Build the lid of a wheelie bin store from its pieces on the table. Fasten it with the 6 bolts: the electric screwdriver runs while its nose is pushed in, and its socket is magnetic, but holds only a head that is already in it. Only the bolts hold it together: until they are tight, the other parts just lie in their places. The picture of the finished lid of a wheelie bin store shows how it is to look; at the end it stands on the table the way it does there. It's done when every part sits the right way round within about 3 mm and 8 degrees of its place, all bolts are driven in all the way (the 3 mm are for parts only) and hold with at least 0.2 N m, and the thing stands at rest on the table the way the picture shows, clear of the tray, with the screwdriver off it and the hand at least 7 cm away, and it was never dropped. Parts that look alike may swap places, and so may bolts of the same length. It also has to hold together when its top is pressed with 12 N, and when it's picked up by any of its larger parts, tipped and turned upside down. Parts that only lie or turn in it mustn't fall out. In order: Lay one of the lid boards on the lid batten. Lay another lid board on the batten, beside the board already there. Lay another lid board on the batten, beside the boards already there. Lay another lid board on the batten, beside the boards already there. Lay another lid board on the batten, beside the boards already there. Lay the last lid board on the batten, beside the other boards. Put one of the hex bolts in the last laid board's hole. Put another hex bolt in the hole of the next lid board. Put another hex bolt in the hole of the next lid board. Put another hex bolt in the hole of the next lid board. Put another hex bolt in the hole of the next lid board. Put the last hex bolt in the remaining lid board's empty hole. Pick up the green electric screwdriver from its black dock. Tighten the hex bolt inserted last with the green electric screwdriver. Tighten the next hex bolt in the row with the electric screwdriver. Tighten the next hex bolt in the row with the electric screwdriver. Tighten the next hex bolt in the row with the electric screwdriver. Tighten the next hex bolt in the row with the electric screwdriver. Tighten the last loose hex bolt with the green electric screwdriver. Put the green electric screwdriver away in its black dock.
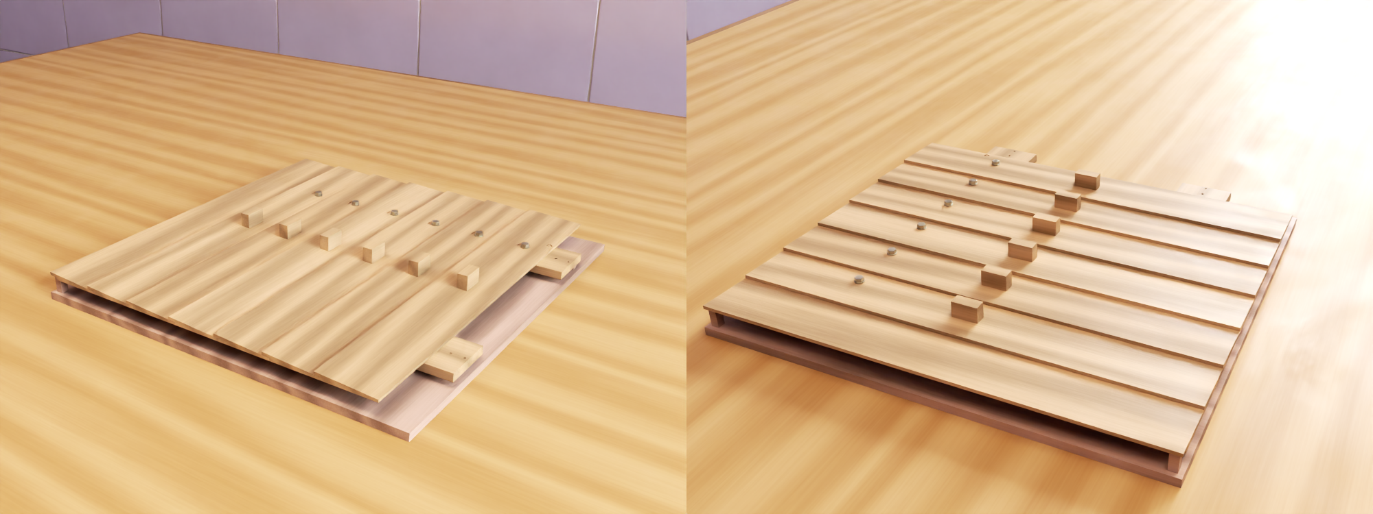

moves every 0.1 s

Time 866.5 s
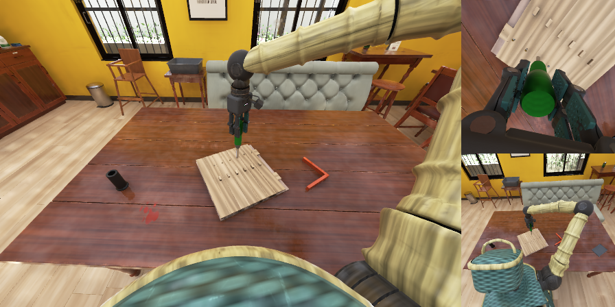C544 R505589380500600500430500428036e606493327

hold
hold
hold
hold
hold
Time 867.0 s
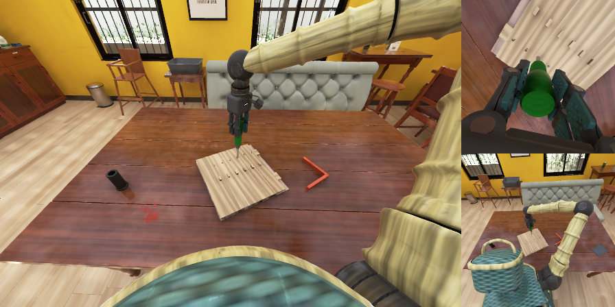C544 R505589380500600500430500428036e606493327

hold
hold
hold
R500501500
R499487500
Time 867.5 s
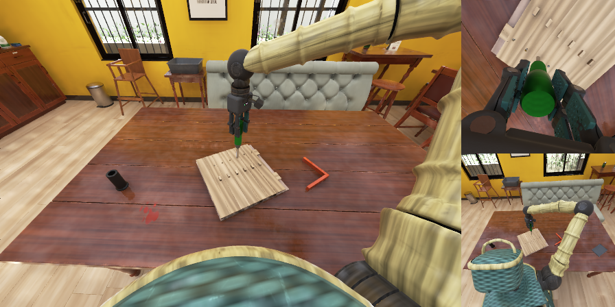C544 R505588380500600500430500428036e606493327

R499476501
R500480506498500499500e498498500
R502490515494500497500
R505500529488500494500
R505502537486500493500e472513528
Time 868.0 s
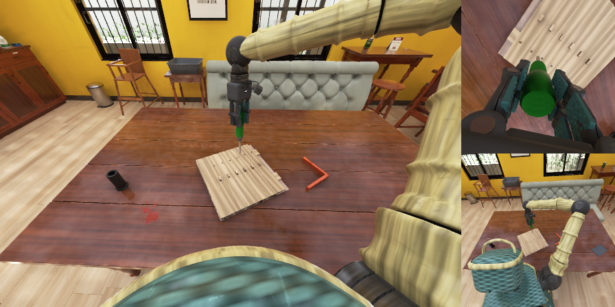C544 R506582389505599487430494429036e602493330

R503502531489500495500
R503501519493500496500
R502500508
hold
hold
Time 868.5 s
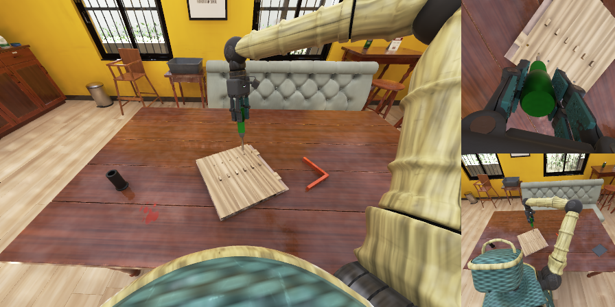C544 R507582396509597478430491429036e594497337

hold
hold
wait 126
R500498499500501500500
R501499499500504499500
R501500500500507498500
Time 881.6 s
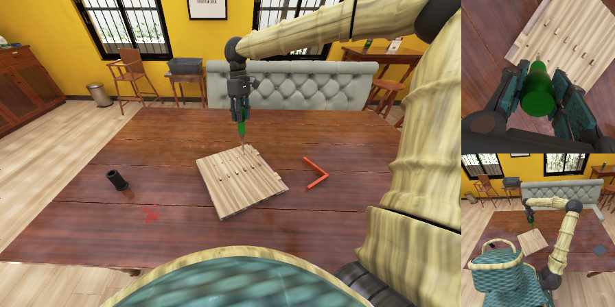C544 R508583396509597478427492432036e594497337

R501501500501511498500
R500500499501513497500
R501500498501514497500e498495497
R501500499502514497500
R502500499501514497500
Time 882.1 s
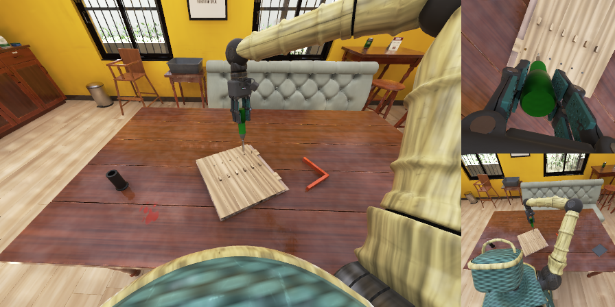C544 R509584396509597478412497452036e593494335

R502500498501514497500
R500500498501512497500
R500500499501509498500
R501502499e501501500
R501504498500501499500
